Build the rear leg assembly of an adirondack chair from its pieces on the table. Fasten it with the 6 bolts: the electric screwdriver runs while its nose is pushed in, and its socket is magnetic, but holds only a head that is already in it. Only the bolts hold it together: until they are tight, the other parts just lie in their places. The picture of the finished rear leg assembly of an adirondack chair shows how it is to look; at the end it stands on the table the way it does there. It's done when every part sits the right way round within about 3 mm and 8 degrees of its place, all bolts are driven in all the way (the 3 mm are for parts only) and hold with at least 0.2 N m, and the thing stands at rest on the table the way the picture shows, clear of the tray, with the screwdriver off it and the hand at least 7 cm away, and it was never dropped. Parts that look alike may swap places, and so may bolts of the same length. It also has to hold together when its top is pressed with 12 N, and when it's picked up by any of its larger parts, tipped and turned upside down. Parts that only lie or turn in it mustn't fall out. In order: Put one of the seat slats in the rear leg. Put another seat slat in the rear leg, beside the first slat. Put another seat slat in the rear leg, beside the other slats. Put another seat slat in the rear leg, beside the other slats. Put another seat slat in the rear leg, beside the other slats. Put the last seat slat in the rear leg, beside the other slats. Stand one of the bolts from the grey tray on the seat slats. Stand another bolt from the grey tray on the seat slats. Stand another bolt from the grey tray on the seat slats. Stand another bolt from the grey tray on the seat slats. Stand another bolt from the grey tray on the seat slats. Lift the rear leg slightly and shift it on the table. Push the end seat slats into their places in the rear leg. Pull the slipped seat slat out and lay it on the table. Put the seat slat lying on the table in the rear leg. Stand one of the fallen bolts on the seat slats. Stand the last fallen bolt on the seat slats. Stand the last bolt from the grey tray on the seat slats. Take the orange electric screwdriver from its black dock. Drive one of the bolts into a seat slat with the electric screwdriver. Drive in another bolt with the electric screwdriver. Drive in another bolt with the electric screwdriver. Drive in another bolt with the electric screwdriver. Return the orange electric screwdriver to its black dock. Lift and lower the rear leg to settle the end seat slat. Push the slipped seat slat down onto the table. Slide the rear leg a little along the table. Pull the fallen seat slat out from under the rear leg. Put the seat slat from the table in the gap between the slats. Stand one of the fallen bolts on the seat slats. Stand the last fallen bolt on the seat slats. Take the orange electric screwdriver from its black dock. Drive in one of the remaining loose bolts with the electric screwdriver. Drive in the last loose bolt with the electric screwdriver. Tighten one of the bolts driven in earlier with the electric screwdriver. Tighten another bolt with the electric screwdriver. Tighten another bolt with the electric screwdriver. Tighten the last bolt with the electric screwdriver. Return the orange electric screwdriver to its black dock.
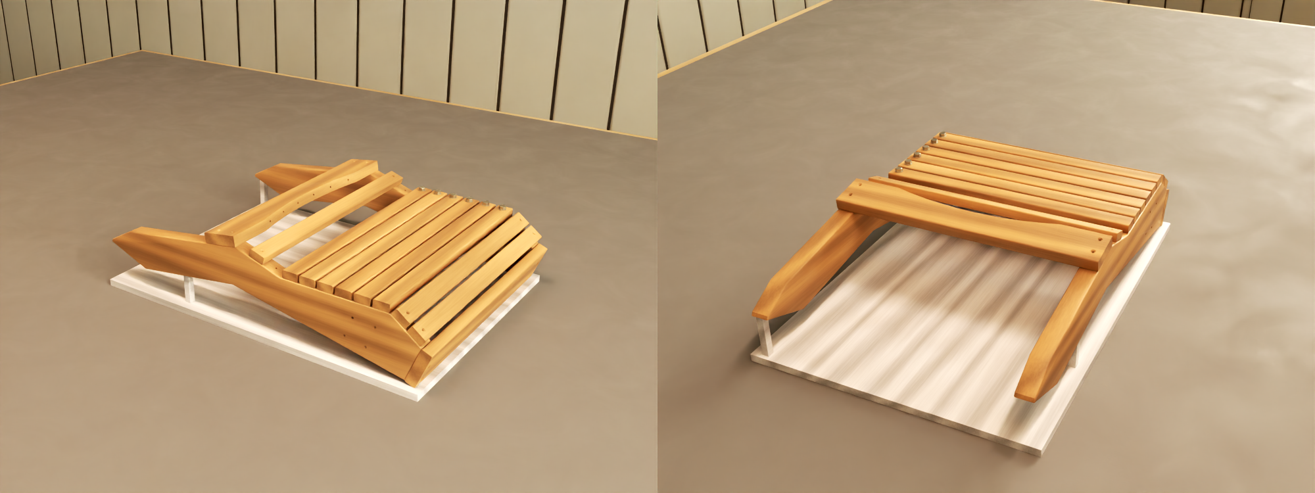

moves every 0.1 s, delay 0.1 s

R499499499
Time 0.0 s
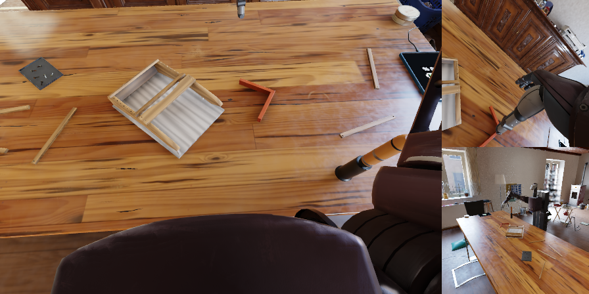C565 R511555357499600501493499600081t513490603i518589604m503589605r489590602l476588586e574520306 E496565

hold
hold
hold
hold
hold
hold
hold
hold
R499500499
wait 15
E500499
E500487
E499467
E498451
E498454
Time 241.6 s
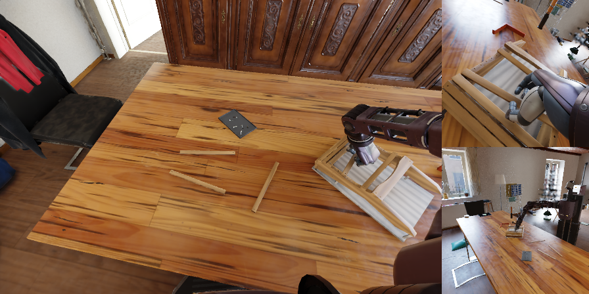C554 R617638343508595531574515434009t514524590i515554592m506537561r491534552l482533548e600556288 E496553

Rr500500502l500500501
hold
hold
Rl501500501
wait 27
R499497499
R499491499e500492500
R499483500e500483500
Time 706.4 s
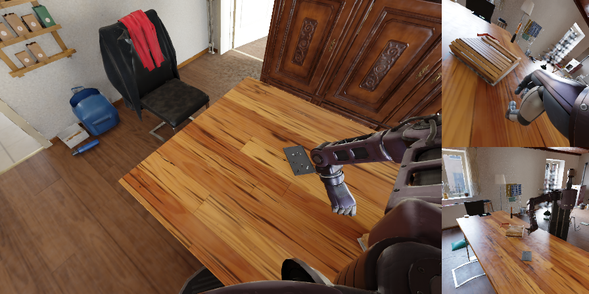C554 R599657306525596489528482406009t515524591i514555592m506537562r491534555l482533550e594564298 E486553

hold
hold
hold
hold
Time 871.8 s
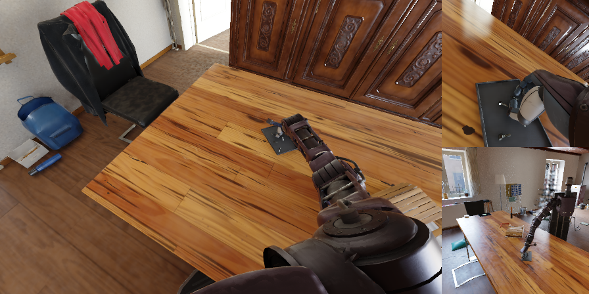C554 R564663389482598511545498589003t514528590i515551591m505537562r492534555l482533550e569602299 E476553

Rm500500497r500500497
R500497500t500503500m500500497l501501498
R500497499i500498500r500500498l501500498
R500501499t499497502i499503502m500500503r500500502l500500501
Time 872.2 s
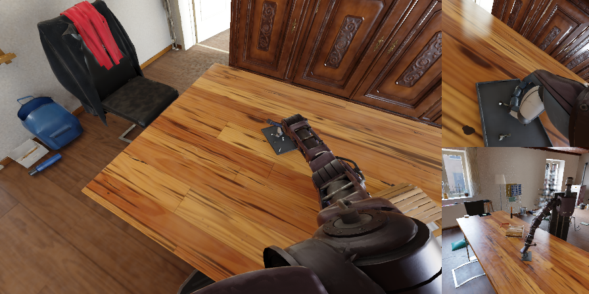C554 R565663389482598511545498589000t515532588i516547590m505537558r492534552l482533547e569602299 E476553

R499503499t499498502i499501502m500500505r500500503l500499503
Rt500500501i500500501m500500504
R499502499t501503499i501496499m500500499r500500499l500501500
R499502499t501504499l501500498
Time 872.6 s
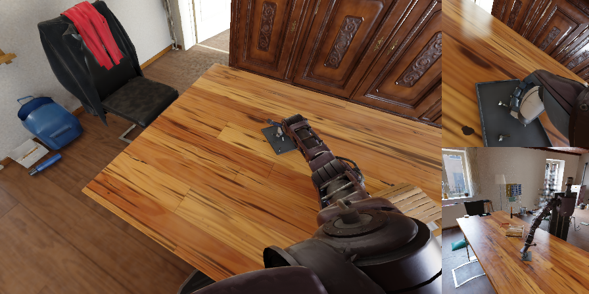C554 R565663389482598511545498589000t514532589i516547591m505537562r492534555l482533549e569602300 E476553

Rm500500497
R499500499i500499500m500500497r500500498l500500498
Rr500500498l500500498
Ri500498500m500500497r500500498
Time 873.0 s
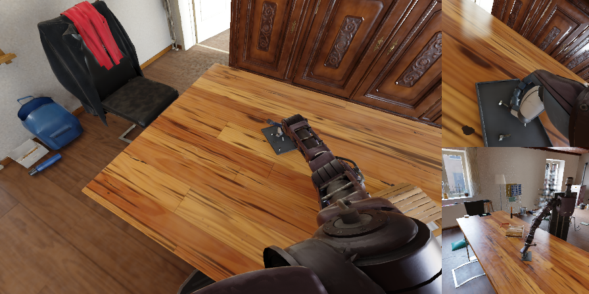C554 R565663389482598511545498589000t515534589i516545590m505537558r492534552l482533547e569602300 E476553

Rr500500498l500501498
Rr500501498
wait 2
Rr500501499
hold
Rt500503499m500501499
R499500499t500502500
R499496499
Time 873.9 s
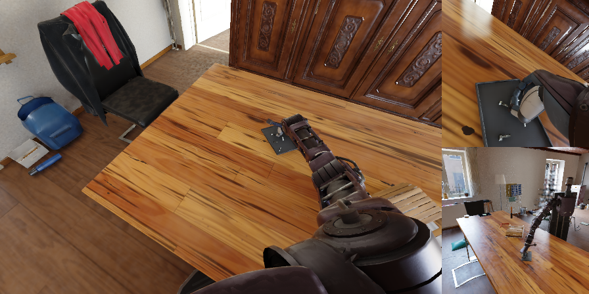C554 R565663389482598511545498589000t515534589i516545590m505537555r492535549l482534545e569602300 E476553

R499491498
R499483498t500501500m500499501r500500501l500500501
R499475498m500499502
R499468499
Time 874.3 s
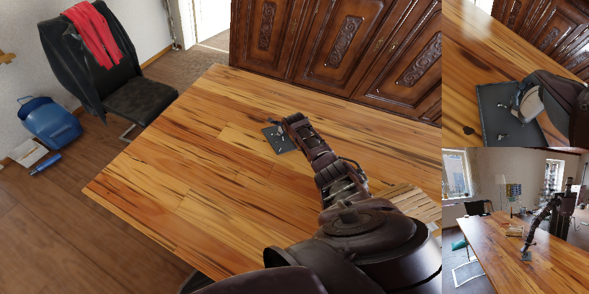C554 R564660388482598511545498589000t515534590i516545591m505538555r492535549l482534545e571602298 E476553

R499464500t500502499r500500501
R499462500
R499462499
R500465499
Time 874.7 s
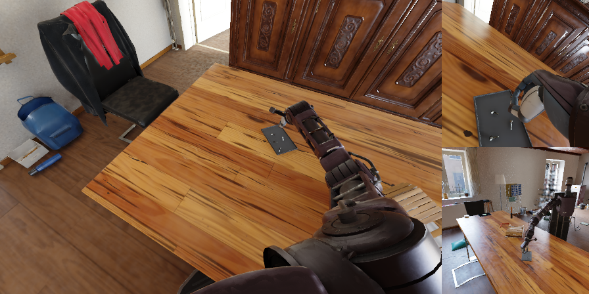C554 R564647389482598511545498589000t515534590i516545591m505537557r492535550l482534545e576599298 E476553

R500470499
R500479499
R500488500
R500495500
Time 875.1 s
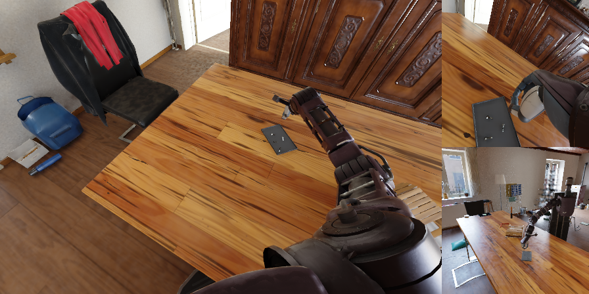C554 R564635389482598511545498589000t515534590i516545591m505537557r492535550l482534545e579595298 E476553

hold
hold
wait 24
B499500499
B494498492
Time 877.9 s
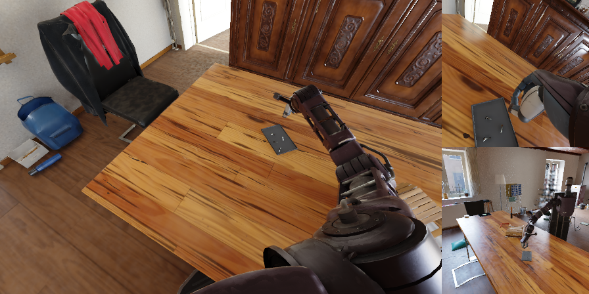C554 R565634389482598511545498589000t515534590i516545591m505537557r492535550l482534545e579595298 E476553

R499499499 B483496478
B470493461
Rt501502499 B459491446
B451489435
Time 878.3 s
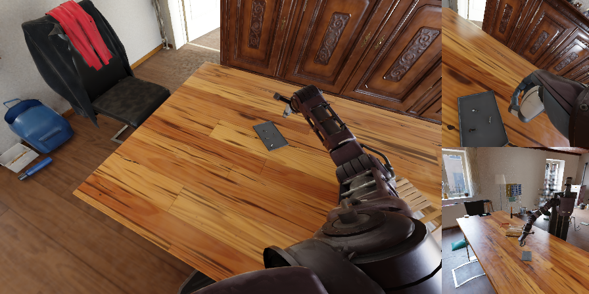C554 R565635388483598511545498589000t515534590i516545591m505537557r492535550l482534545e581595296 E476553

B445488428
B443488426
Rt500502499 B445489429
B450490435
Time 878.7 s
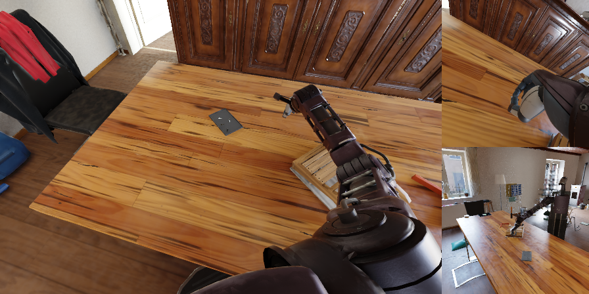C554 R564634389482598511545498589000t515534590i516545591m505537557r492535550l482534545e579595298 E476553

Ri500499500 B458491444
B468493457
B480495473
hold
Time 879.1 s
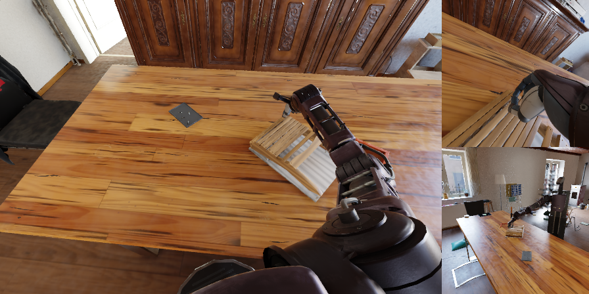C554 R564634389482598511545498589000t515534590i516545591m505537557r492535550l482534545e578595299 E476553

Ri500498499
hold
R500500500500501500500
hold
